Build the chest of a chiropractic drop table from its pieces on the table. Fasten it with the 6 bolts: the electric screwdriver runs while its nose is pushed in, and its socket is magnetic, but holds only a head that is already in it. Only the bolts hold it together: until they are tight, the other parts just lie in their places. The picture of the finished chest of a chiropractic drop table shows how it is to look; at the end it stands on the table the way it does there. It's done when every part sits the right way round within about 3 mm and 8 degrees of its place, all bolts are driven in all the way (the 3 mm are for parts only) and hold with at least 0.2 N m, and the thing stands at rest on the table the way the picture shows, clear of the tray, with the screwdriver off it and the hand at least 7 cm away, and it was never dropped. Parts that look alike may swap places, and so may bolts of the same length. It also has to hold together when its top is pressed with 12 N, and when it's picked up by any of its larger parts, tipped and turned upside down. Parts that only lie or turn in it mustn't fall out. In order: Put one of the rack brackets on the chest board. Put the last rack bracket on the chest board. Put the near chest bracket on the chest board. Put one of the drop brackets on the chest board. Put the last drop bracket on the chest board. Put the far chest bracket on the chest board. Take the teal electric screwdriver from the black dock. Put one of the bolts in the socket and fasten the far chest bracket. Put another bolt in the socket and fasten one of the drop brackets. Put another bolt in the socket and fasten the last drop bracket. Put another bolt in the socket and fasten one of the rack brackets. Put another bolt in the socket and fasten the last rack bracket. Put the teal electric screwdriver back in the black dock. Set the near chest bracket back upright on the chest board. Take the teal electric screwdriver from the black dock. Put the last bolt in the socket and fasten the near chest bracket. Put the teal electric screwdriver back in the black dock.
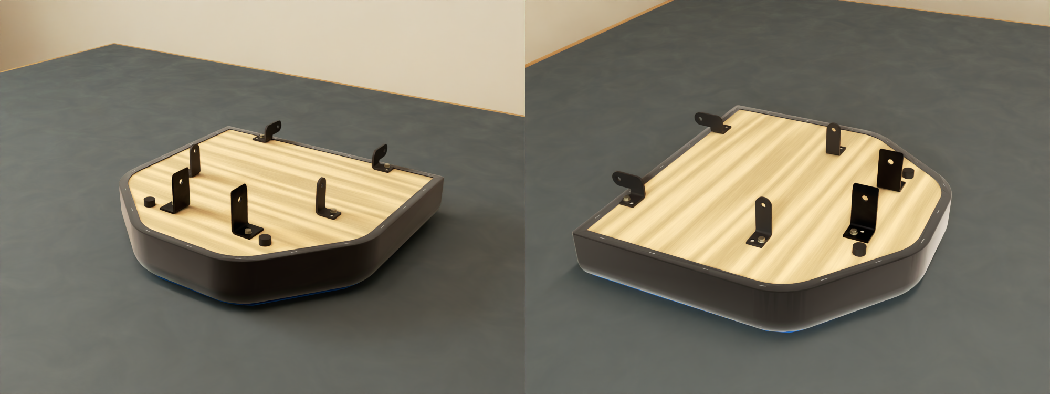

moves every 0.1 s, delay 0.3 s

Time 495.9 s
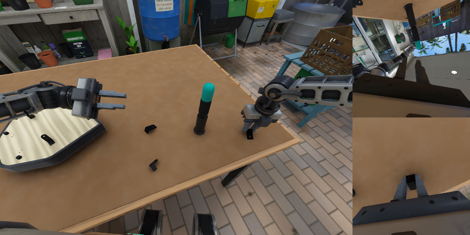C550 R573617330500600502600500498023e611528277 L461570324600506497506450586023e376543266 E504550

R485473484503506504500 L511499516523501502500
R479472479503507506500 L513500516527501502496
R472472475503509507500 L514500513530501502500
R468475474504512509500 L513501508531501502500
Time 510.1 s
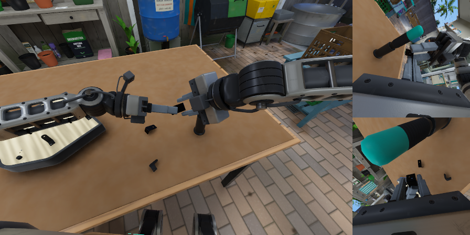C550 R503573321444570544533568435031e604524284 L499573317597521506520427434001e385553276 E504550

R512483490 L487495499498502504500
R512481490500500499500 L477491499498502507500
R510481490499500498500 L467487499497503510500
R504481493498500497500 L458485497496504513500
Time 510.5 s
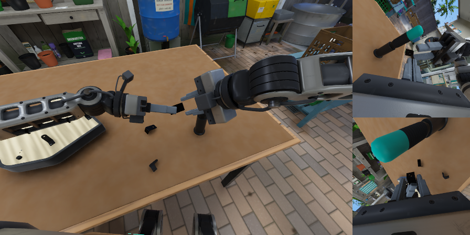C550 R506570319444570544533568435031e607522281 L498573317597523505520427435001e384552276 E504550

R497483497496499495505 L453486496496504515500
R490487501495499493500 L450487496495504516500
R483492505494499491500e472477521 L449489497495504516500
R478499508493498489500 L447493497495504517500
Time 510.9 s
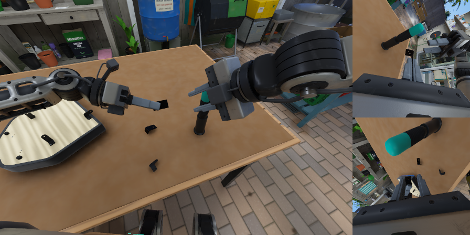C550 R510560315446573543535566433031e609515277 L482567316592539499530428437001e376539268 E504550

R475505510493498489500 L446496496495504517500
R474510510493498489500 L446498496495504517500
R475514510493499489500 L445500496495504517500
R476518510493499490500 L445501496495504517500
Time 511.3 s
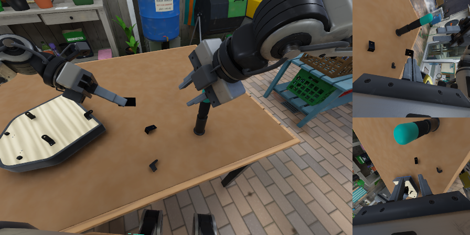C550 R502559317457583534546553429036e595507288 L459564315579560491544433441001e373533261 E504550

R477520509493498490500 L444501497496504518500
R478521508494498491500 L444502498496504518500
R479523507494499492500 L444504498496504518500
R480525508494499492500 L445506497496503518500
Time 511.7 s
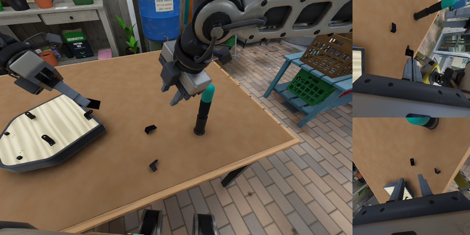C550 R491565322470593523555537425036e576507297 L435563313561577482557441442001e372531258 E504550

R481526508495498492500 L445508497496503518500
R482527506495498493500 L444510497497503518500
R484528506495499493500 L444510498497503518500
R485529506496499494500 L444511498497503518500e500496500
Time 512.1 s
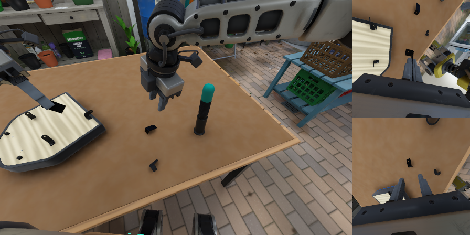C550 R482576325482598513561521423036e559513302 L411565312538589475568455443001e372530257 E504550

R485529505496499495500 L446512499497504517500
R487529505497499495500 L448515498497503517500
R489530505497499496500 L449518497497503517500
R491528504498500497500 L448520498498503517500
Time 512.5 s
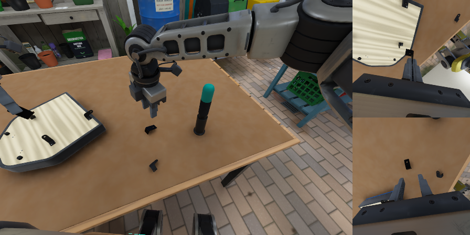C550 R475589327492600506564509424036e545521303 L387570311513595470576471442001e371530256 E504550

R493525502498500497500 L450523499499503516500
R496521502 L456526499499503515500
R498516502 L464528499499503513500
R500511501500500500500 L475526500499502509500
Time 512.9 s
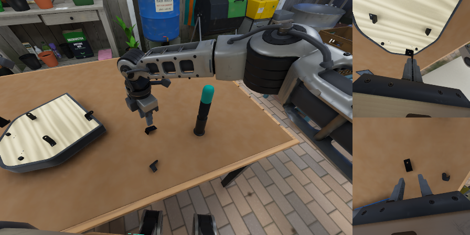C550 R470602329498600501565502424036e534530301 L365578310489594467579488440001e371531256 E504550

R500507500 L485523501499501505500e501500504
L494517501500501502500
L499511500
L500507500
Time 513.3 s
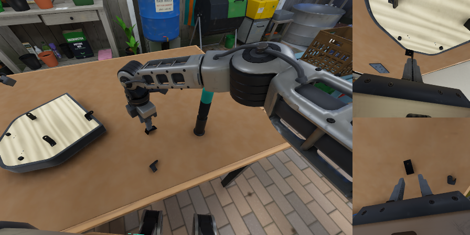C550 R470608330500600500565500424036e532534300 L351589309474590465578499438001e372533257 E504550

hold
hold
L500500500
hold
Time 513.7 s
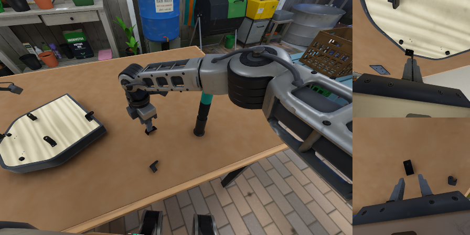C550 R470609330500600500565500424036e532534300 L350594309473590466578500437001e372533257 E504550

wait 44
L502501502
L505503505
L506507508
L506509509
L505509506
